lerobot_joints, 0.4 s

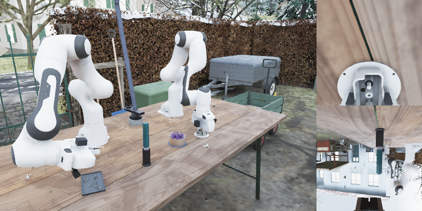R joints -52 28 3 117 49 98 -153, 467 -571 941, 17 96 -23, -98 18 0, 2. L joints 17 22 5 148 -11 10 -77, 452 185 784, 0 0 -100, 94 -33 0, 33. Camera 1232 -954 1387, -69 66 -30, 69 72 0
{"right_j1.pos": -52.1, "right_j2.pos": 28.2, "right_j3.pos": 3.5, "right_j4.pos": 117.1, "right_j5.pos": 49.0, "right_j6.pos": 97.8, "right_j7.pos": -152.6, "right_grip.pos": 2, "left_j1.pos": 16.6, "left_j2.pos": 22.3, "left_j3.pos": 5.1, "left_j4.pos": 148.0, "left_j5.pos": -11.1, "left_j6.pos": 9.9, "left_j7.pos": -77.0, "left_grip.pos": 41}

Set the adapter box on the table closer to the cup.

{"right_j1.pos": -52.1, "right_j2.pos": 28.2, "right_j3.pos": 3.5, "right_j4.pos": 117.1, "right_j5.pos": 49.0, "right_j6.pos": 97.8, "right_j7.pos": -152.6, "right_grip.pos": 0, "left_j1.pos": 16.6, "left_j2.pos": 22.5, "left_j3.pos": 5.1, "left_j4.pos": 147.9, "left_j5.pos": -11.2, "left_j6.pos": 9.8, "left_j7.pos": -76.9, "left_grip.pos": 60}
